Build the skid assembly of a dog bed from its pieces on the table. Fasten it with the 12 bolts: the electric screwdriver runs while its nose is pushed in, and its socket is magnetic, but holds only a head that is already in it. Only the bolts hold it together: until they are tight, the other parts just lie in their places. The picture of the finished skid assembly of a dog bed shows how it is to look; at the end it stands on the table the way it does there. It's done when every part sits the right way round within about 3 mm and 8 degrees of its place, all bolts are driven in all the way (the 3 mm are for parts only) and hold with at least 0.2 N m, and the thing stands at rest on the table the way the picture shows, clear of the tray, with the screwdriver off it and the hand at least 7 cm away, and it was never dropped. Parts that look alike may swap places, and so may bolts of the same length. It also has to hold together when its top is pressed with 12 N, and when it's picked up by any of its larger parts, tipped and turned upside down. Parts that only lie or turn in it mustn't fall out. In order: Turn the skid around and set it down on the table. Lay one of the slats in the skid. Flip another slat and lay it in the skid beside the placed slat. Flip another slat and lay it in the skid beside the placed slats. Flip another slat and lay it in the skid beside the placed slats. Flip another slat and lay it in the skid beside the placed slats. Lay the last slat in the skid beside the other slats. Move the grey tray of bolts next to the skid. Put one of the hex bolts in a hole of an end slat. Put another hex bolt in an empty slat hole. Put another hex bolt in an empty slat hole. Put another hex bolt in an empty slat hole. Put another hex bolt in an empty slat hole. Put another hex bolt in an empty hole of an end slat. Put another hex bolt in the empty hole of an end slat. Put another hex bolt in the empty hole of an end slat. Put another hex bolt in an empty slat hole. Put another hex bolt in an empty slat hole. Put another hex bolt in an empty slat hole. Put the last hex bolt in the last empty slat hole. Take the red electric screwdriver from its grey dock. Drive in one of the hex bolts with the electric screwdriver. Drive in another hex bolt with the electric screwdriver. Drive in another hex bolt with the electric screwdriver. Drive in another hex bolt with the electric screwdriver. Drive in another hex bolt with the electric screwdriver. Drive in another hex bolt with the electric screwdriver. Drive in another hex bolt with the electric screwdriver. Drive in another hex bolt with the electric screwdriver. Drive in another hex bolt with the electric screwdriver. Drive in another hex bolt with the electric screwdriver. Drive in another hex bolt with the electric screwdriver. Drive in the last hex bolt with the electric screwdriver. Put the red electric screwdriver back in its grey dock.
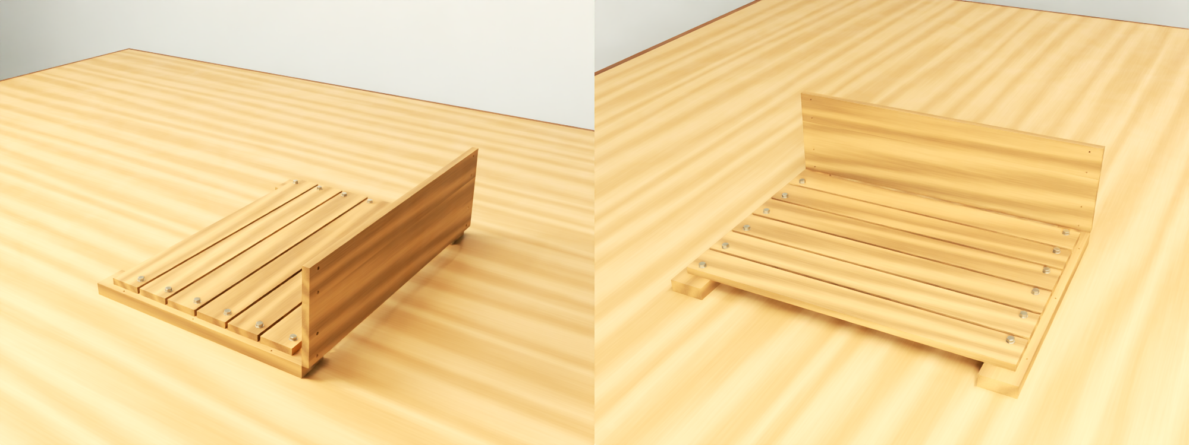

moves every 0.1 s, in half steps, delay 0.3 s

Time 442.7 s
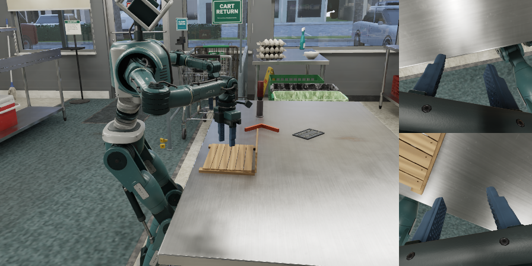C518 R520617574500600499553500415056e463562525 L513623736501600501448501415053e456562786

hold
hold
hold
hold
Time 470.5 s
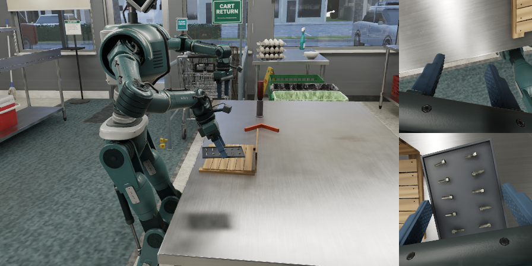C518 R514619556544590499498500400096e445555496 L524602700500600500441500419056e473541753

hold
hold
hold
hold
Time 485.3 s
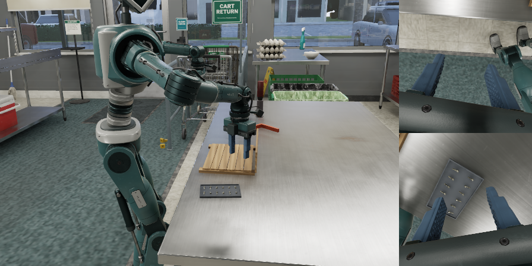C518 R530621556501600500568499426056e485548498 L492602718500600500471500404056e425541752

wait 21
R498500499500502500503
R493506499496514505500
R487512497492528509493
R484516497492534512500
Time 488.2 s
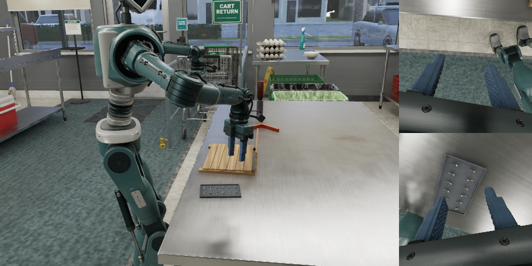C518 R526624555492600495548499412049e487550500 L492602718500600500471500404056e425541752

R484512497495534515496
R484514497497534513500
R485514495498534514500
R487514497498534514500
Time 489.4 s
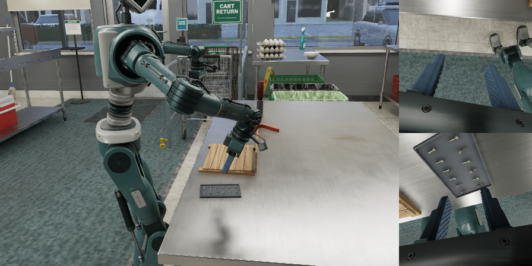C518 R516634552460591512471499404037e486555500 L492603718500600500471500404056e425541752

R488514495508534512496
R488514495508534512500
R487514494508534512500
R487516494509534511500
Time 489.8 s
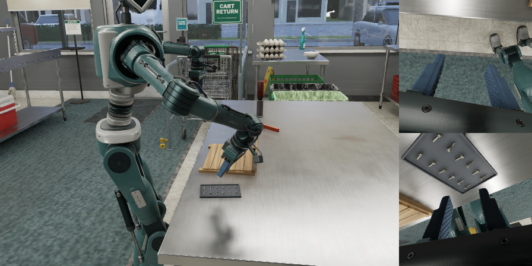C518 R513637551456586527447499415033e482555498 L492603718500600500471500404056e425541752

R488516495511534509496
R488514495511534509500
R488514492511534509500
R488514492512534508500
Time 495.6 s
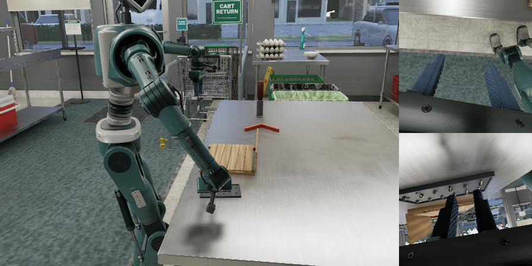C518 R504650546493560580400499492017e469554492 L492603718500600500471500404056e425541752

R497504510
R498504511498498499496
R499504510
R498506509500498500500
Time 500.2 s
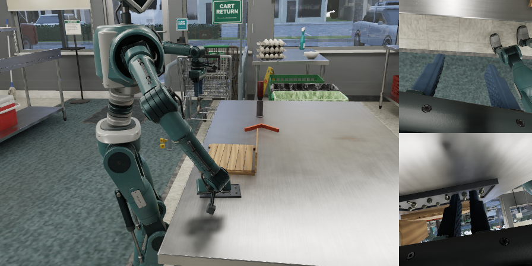C518 R503654551491560579401499489012e469558493 L492603718500600500471500404056e425541752

R500500500
hold
R500498500
R500482503497496500500
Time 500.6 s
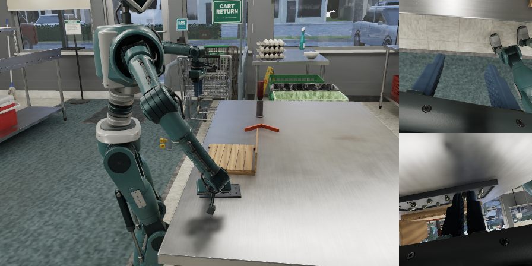C518 R503654551491560579401499489006e469558493 L492603718500600500471500404056e425541752

R503464505493490499500
R513462516486482498500
R525470527480476496500
R531480532477472493500
R531488535477472493500
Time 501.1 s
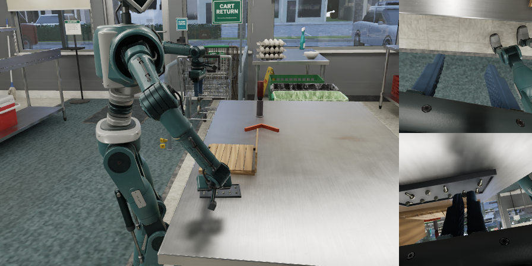C518 R504649552487564576401499484006e470553492 L492603718500600500471500404056e425541752

R532494536478472492500
R532498536477472490500
R532498533476472488500
R532496533479472487500
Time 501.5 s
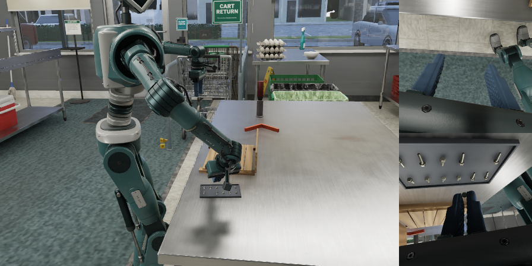C518 R510645559476576560407499464006e476555495 L492603718500600500471500404056e425541752

R532496536479472487500
R533498539481472486500
R532498536482472484500
R531496532482472484500
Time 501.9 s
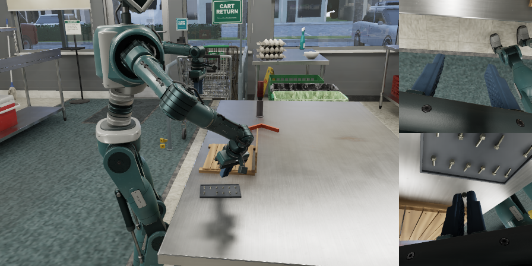C518 R518644567472587541417499444006e485560502 L492603718500600500471500404056e425541752

R529496533483474483500
R530496536484474481500
R530494536486472480500
R530494536486472480500e536500541
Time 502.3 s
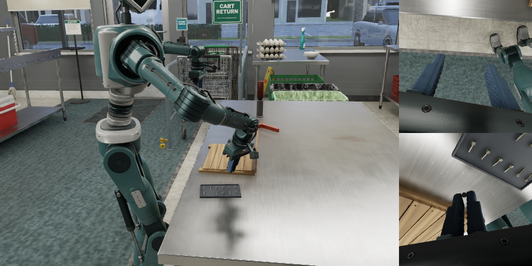C518 R525643575476595522431499428006e494563510 L492603718500600500471500404056e425541752

R528496535486472480500
R529496533487472478500
R531496532490472478500
R531496532491472477500
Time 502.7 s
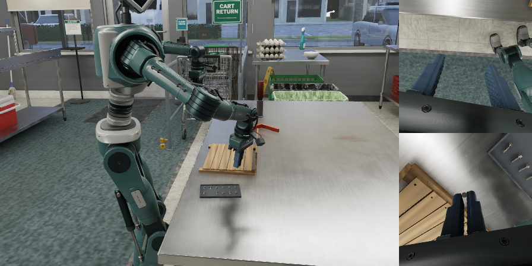C518 R532642583488599507448499415006e501564519 L492602718500600500471500404056e425541752

R529500533493472478500
R528502532493472478500
R523510525494476479500
R514518517497480482500
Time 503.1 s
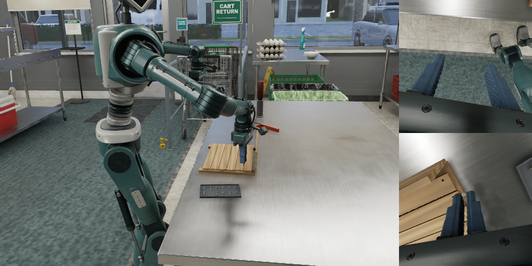C518 R538642590505600498467499406006e506565526 L492603718500600500471500404056e425541752

R505514510499488489500
hold
R500502500
hold
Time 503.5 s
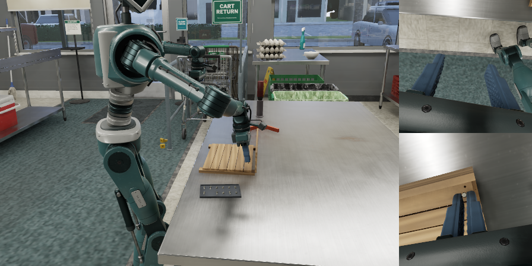C518 R543644595520598496484499401006e507567530 L492603718500600500471500404056e425541752

R500500500
hold
hold
hold
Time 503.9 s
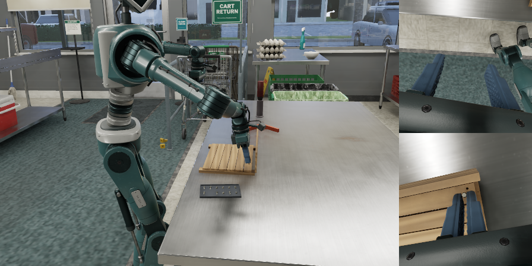C518 R543645595520598496484500401006e507567530 L492603718500600500471500404056e425541752

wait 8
R500502500
R498508499497500500500
R500516497496500502500
R500518497496502502500
R497518497494502500500
R497514497
R498510499
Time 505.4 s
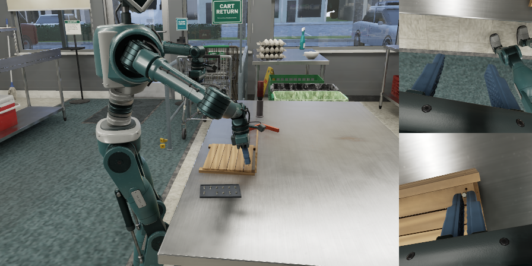C518 R543647595519598494484497401006e507568531 L492603718500600500471500404056e425541752

R500506500
R500506500
hold
hold
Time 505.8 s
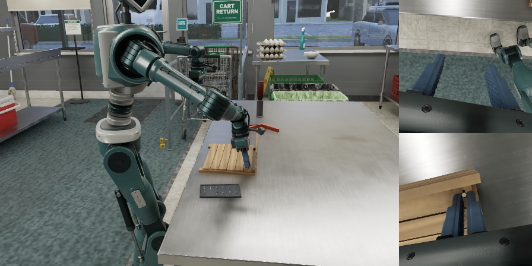C518 R542649594520598492483495402006e507569532 L492603718500600500471500404056e425541752

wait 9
R501504498
hold
R503504500
R504506498
R506506500
R507506498
R508506499
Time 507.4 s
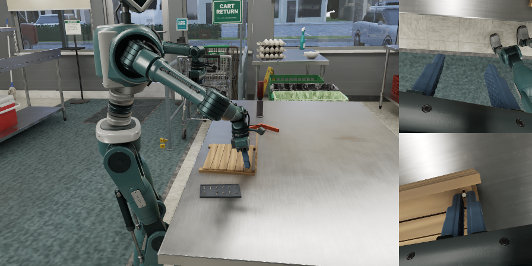C518 R542649594519598492483495402006e507569533 L492602718500600500471500404056e425541752

R510506498
hold
hold
R503502500
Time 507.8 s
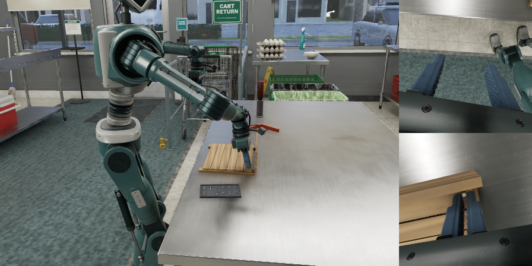C518 R543649594519598492483495402006e507569533 L492603718500600500471500404056e425541752

R501500498500500497500
R501500498499500489500e501496496
R498500499497500485500
R497502497497500482500
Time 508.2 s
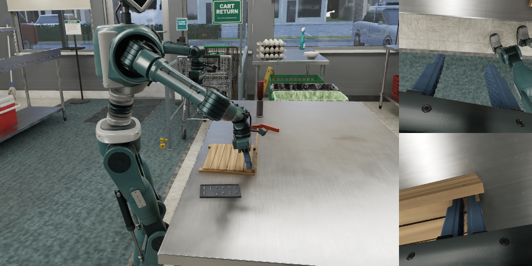C518 R544650594520598492483495402006e507569533 L492603718500600500471500404056e425541752

R496504499497500482500
R497506500497500485500
R500504500498500490500
R500502500498500496500
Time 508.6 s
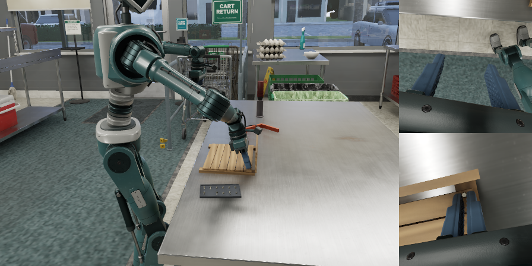C518 R543650594533594491483496402006e506570532 L492603718500600500471500404056e425541752

hold
hold
hold
hold
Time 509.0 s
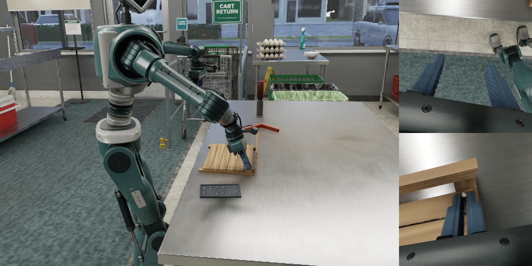C518 R543651594537592490483496402006e506571532 L492603718500600500471500404056e425541752

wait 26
R500500500500500500514
R500500500500500500507
hold
hold
R500498500
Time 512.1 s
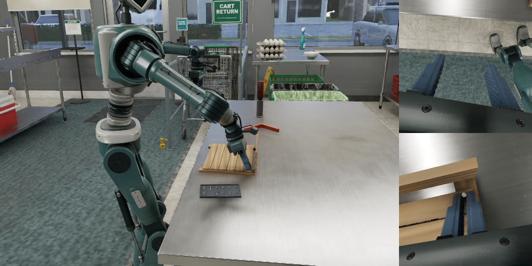C518 R543651594537592490483496402014e506571532 L492603718500600500471500404056e425541752

R500482500500502503500
R498466499500506506500
R495468496502514513500
R491480492506522518500
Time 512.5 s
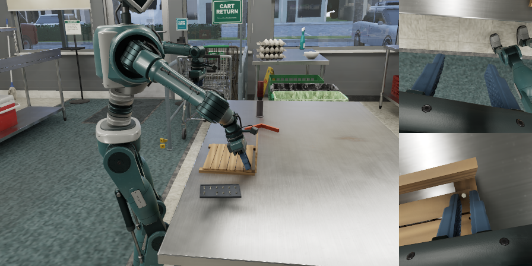C518 R543649594536593489482496402013e506570532 L492603718500600500471500404056e425541752

R488488487507526522500
R486494485509528523500
R485498487509526523500
R483498486510526522500e496492486
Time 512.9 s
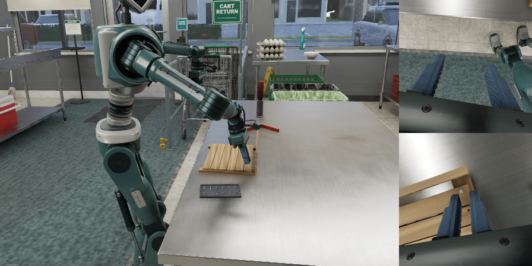C518 R541644592523597489468496405013e506568530 L492603718500600500471500404056e425541752

R485498484511526520500
R486498485511526520500
R485498484514526520500
R486498485516526519500
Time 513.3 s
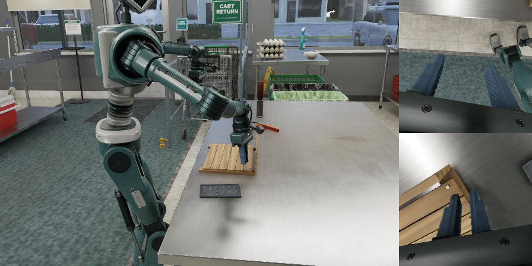C518 R538643589504600494450497413013e505567527 L492603718500600500471500404056e425541752

R487498484516526519500
R487498484516526519500
R486498483517526517500
R486498483518526516500
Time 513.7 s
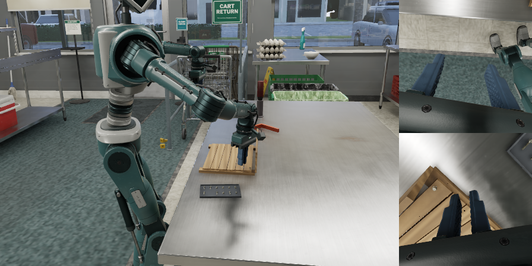C518 R535643586489599506434497425013e502567522 L492603718500600500471500404056e425541752

R484500481518526516500
R482500482519526514500
R483500480519526511500
R484498478519526511504
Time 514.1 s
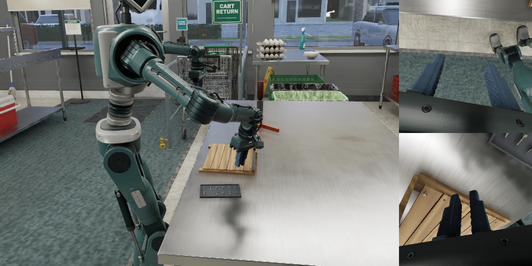C518 R531643582480595522421497439013e496567515 L492603718500600500471500404056e425541752

R483498477522526511500
R478498476523526510500
R475498473522526508500
R475498471522526508500
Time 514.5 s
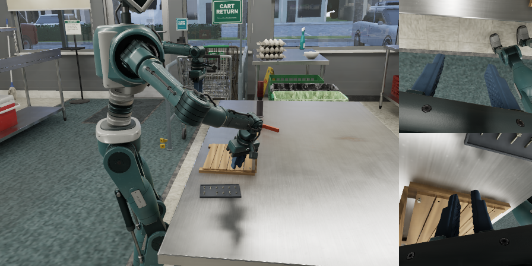C518 R528642577478588541410498456017e489565507 L492603718500600500471500404056e425541752

R471498467523526507500
R465498462525526505503
R460498455523526504500
R457498449524526502500
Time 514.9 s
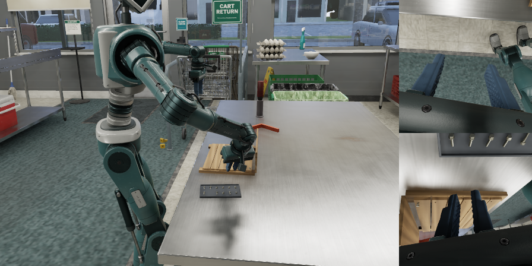C518 R522642571483578560403498475017e479561498 L492603718500600500471500404056e425541752

R458510451524526502500
R464524456521524500500
R478536473516518500500
R491542489508510499505
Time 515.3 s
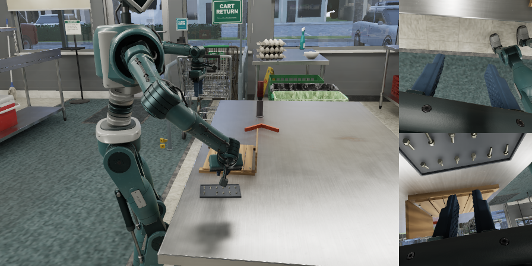C518 R512642560495566575400499495020e468553492 L492603718500600500471500404056e425541752

R497528500
hold
R500502500500500500497
R500500500
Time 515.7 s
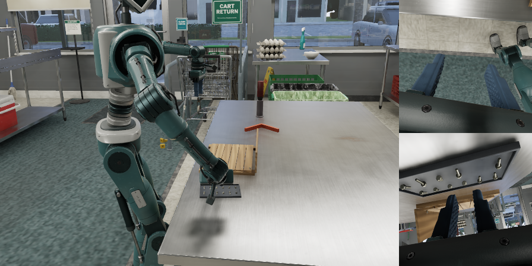C518 R509650556503560580400499504025e466558492 L492603718500600500471500404056e425541752

hold
R500500500
hold
hold
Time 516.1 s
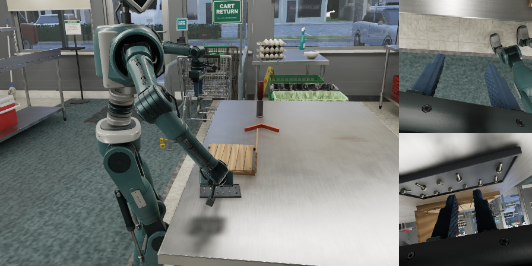C518 R509650556503560580400499504022e466558492 L492603718500600500471500404056e425541752

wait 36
R500502503500500500494
R501504514502498501500
R499508523502496501496
R499512523
R501514520
R501512511
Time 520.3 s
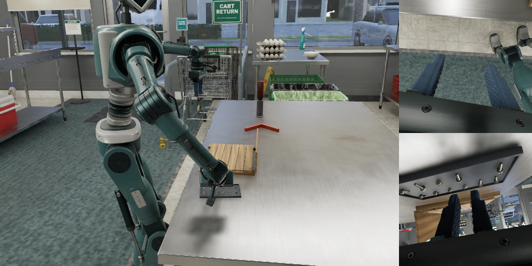C518 R509651558502560580400499503013e466560493 L492603718500600500471500404056e425541752

R500510503
R498508499
hold
R501502498
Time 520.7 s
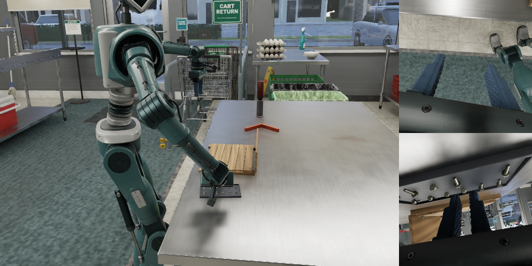C518 R509653562501559580400499502013e467563494 L492603718500600500471500404056e425541752

hold
hold
hold
hold
